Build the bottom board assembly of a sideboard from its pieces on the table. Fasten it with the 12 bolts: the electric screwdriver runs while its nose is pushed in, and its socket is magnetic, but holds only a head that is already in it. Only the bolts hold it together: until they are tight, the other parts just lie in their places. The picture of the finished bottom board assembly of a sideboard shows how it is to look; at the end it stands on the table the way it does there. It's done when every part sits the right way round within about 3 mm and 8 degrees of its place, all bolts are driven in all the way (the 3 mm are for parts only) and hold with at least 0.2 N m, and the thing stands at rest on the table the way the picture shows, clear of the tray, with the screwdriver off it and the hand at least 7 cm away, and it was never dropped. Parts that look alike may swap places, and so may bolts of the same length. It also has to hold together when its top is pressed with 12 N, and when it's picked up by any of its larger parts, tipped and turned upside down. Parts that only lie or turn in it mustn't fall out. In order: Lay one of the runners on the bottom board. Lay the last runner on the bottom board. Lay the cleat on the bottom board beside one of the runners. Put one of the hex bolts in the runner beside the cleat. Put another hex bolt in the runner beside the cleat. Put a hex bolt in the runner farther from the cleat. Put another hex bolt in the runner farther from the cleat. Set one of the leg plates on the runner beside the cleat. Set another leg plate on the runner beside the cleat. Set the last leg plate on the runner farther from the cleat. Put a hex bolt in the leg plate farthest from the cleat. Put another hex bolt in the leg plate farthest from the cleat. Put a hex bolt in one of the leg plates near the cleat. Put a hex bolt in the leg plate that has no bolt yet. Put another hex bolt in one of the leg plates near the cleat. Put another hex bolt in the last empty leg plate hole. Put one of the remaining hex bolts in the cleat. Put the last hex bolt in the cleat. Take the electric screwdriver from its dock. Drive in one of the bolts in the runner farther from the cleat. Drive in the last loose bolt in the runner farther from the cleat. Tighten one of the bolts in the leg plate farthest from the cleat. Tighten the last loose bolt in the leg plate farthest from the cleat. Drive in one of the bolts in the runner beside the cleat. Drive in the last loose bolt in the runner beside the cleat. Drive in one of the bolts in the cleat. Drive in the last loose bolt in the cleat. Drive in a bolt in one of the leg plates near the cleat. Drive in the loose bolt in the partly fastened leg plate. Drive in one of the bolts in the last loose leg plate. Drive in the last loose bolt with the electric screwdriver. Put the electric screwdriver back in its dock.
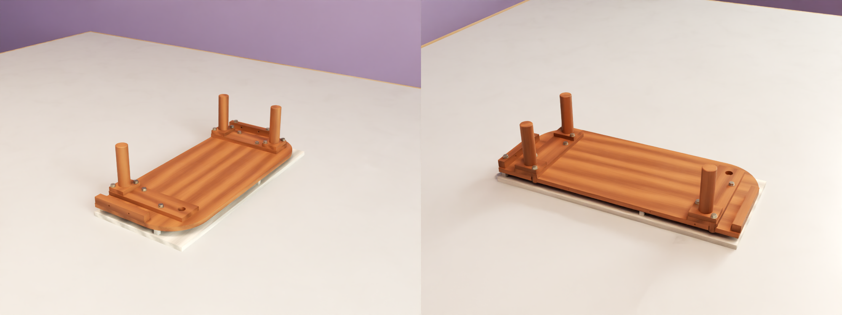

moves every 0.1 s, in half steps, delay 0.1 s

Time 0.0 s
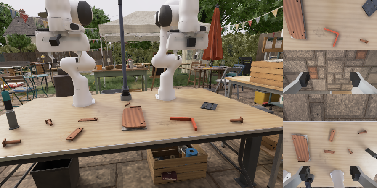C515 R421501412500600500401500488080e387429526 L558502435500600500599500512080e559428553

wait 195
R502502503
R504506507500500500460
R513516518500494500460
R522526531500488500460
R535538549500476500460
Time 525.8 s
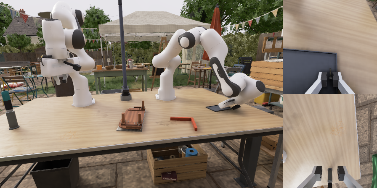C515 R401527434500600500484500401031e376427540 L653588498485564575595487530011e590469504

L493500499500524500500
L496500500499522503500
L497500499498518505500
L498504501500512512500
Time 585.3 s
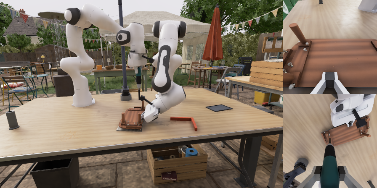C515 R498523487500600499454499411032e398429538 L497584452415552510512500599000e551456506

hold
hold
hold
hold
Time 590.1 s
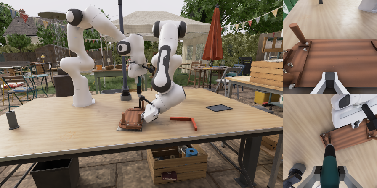C515 R498538487501600500454501411032e403431533 L497584452415552510512500599000e551456506

hold
hold
hold
hold
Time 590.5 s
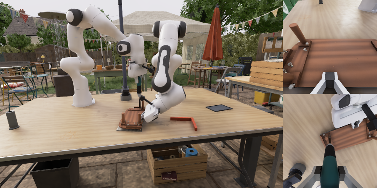C515 R498538487501600500454501411032e403431533 L497584452415552510512500599000e551456506

R499500498
R501498497
R502498499
R503498501498500501500
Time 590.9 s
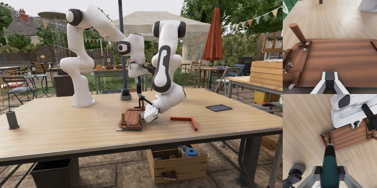C515 R498538487501600500454501411032e403431533 L497584452415552510512500599000e551456506

R502498503
hold
R499500503
R498500501
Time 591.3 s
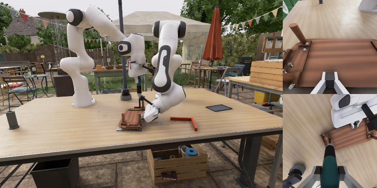C515 R498538487500600500454500411032e403431533 L497584452415552510512500599000e551456506

R497498499
R499498498
hold
R501500497
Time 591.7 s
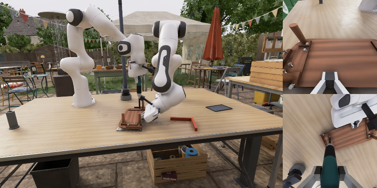C515 R497538487501600500454500411032e403431533 L497584452415552510512500599000e551456506

hold
R502498499
hold
R501498502
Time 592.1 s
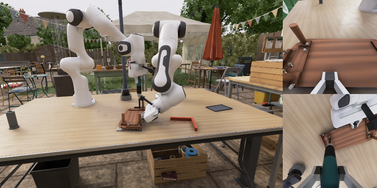C515 R498538487500600500454500411032e403431533 L497584452415552510512500599000e551456506

hold
R497500499
hold
R499498498
